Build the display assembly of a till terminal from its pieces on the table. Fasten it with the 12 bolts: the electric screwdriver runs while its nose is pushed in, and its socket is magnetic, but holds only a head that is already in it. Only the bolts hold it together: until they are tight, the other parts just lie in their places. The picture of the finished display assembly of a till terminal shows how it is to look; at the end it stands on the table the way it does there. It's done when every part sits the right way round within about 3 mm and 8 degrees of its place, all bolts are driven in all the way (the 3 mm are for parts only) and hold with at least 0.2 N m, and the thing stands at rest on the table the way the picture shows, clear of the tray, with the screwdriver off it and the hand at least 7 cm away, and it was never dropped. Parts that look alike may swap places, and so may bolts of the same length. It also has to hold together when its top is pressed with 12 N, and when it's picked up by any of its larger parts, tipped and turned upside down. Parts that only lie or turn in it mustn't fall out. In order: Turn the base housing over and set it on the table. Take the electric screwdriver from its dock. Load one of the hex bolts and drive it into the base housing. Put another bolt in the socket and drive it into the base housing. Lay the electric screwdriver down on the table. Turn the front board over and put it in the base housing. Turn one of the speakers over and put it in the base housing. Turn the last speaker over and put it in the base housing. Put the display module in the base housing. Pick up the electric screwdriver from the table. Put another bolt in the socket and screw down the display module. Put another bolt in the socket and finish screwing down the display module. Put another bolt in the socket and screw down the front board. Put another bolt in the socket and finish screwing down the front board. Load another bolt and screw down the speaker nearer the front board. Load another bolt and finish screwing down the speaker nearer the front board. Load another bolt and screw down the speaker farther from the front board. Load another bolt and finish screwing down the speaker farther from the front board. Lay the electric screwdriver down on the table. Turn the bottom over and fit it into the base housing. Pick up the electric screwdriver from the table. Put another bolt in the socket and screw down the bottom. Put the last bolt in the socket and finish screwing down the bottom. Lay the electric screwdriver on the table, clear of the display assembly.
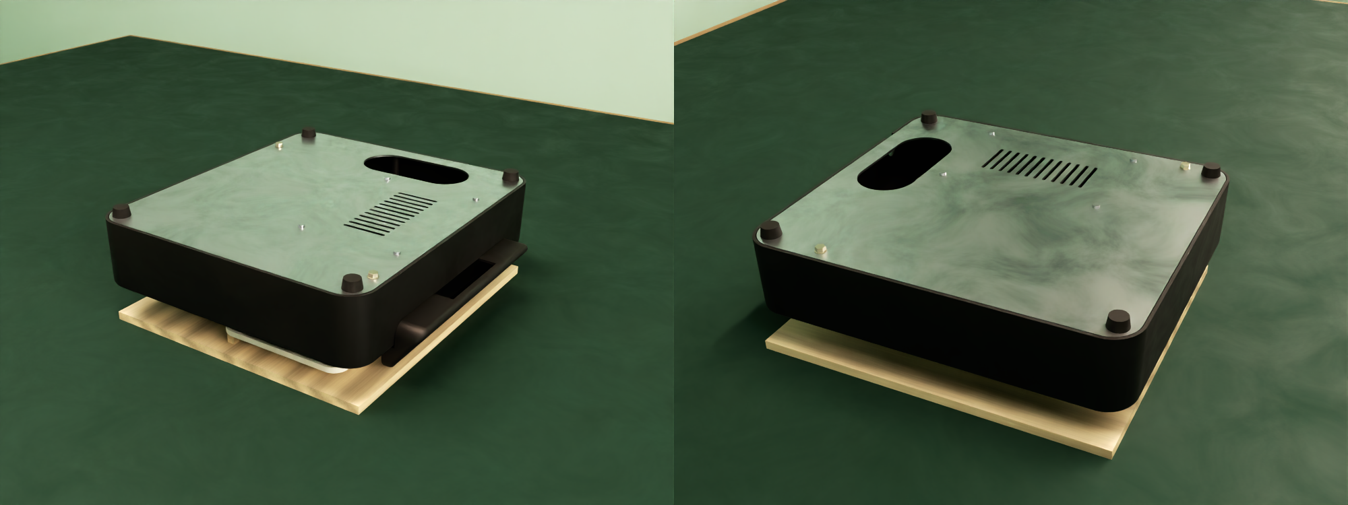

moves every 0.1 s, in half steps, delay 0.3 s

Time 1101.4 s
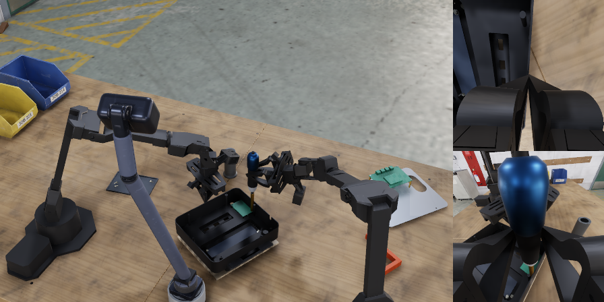C540 R512775559411529535537500593029 L478806558499600497435501576000

R499404494 L504436502501506492514
R502376502 L491428509501518492508
R503360512 L476432520501536490507
R503368528 L457452532501556490500
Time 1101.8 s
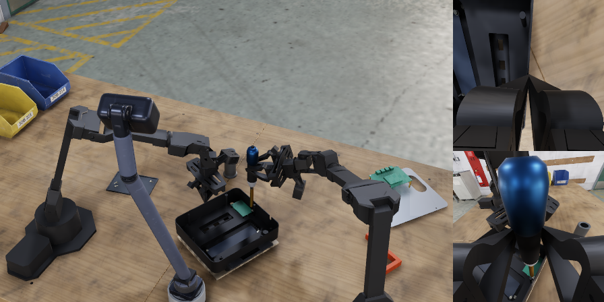C540 R512770558410530533535502594029 L478806558498600497435501576000

R504386543 L433480543501572490500
R507400549 L416498550501588490500
R507416551 L408506551501600490500
R505420547 L404510553501606490500
